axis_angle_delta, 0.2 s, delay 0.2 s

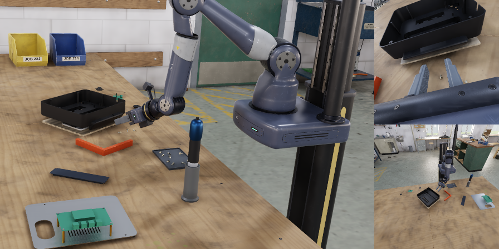R 509 -240 51, 51 -73 -46, -82 -57 0, 33. Base. Camera 1024 1420 664, -39 -86 -33, -92 39 8

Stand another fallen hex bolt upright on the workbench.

position: 0.2 0.0 -2.1; rotation: 0.03 0.11 0.99 1.0; gripper: 1.9
base: 0.0 0.0 0.0
